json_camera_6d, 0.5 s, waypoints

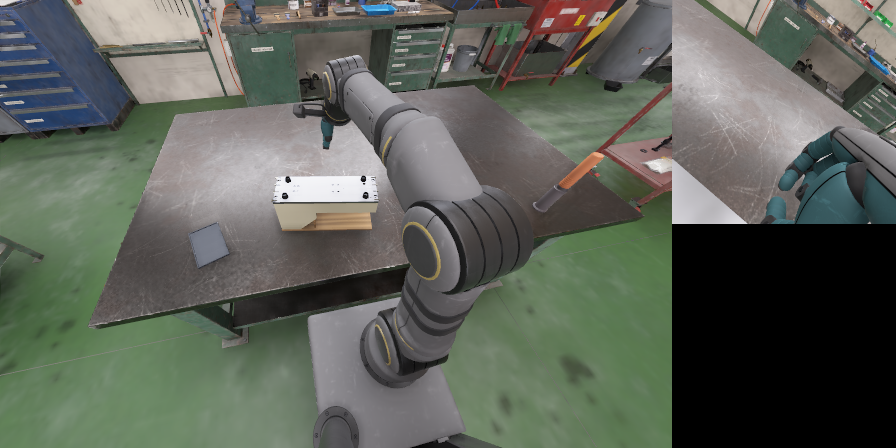R -27 -205 582, -15 62 77, -2 -78 62, 2, tips 15 29 90, 15 51 92, 5 36 62. Base. Camera 1389, 0 -59 -81
{"arm": {"position": [-0.027, -0.205, 0.582], "rotation": [-0.988, -0.077, -0.134, -0.024, -0.782, 0.622], "gripper": 0.002, "thumb": [0.015, 0.029, 0.090], "index": [0.015, 0.051, 0.092], "middle": [0.005, 0.036, 0.062]}, "base": [0.000, 0.000, 0.000]}

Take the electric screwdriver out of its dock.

{"arm": {"position": [-0.027, -0.205, 0.582], "rotation": [-0.988, -0.077, -0.135, -0.024, -0.783, 0.622], "gripper": 0.003, "thumb": [0.015, 0.028, 0.091], "index": [0.015, 0.051, 0.091], "middle": [0.005, 0.036, 0.062]}, "base": [-0.025, -0.149, -0.003]}
